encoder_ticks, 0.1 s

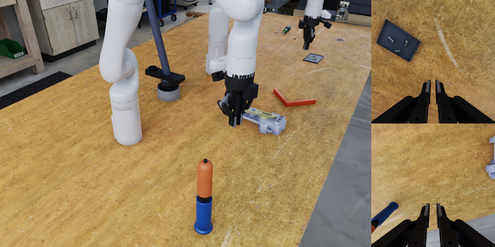R joints 1 18 -5 106 2 56 -27, 451 -293 201, 0 0 -100, 33 94 0, 14. L joints -26 33 22 101 -16 49 27, 405 625 119, 0 -1 -100, 49 -87 1, 9. Camera 751 -1003 692, -46 69 -56, 84 55 -1
2064,2258,1990,3250,2072,2684,1743,14,1750,2426,2298,3201,1865,2603,2350,9

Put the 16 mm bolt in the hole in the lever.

2063,2258,1990,3250,2072,2683,1744,14,1730,2452,2325,3156,1841,2630,2288,10
